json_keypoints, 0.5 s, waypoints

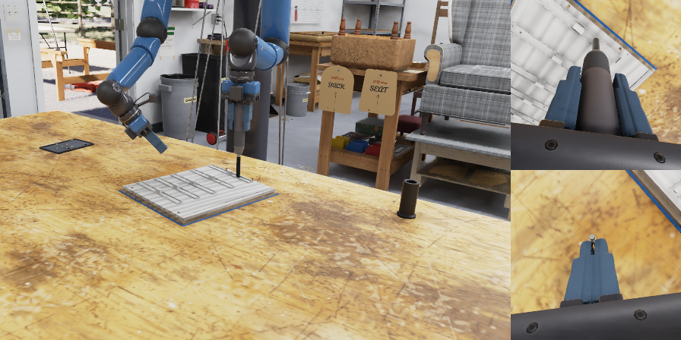R 385 28 817, -47 46 -75, 63 77 7, 2. L 353 297 930, 0 1 -100, -28 96 1, 31. Base. Camera 1426 1058 1244, -79 -52 -32, -56 83 5
{"right": {"points": [441.3, -26.7, 908.0, 377.8, 19.7, 816.7, 391.5, 36.5, 818.3]}, "left": {"points": [352.5, 296.5, 1049.7, 345.6, 321.9, 929.9, 360.2, 272.6, 929.6]}, "base": [0.0, 0.0, 0.000]}

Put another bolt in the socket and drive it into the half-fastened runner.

{"right": {"points": [441.8, -26.3, 907.6, 378.7, 20.6, 816.4, 391.5, 36.4, 817.9]}, "left": {"points": [351.4, 293.4, 1068.0, 349.1, 301.2, 947.8, 354.9, 282.0, 948.1]}, "base": [0.0, -0.1, 0.000]}
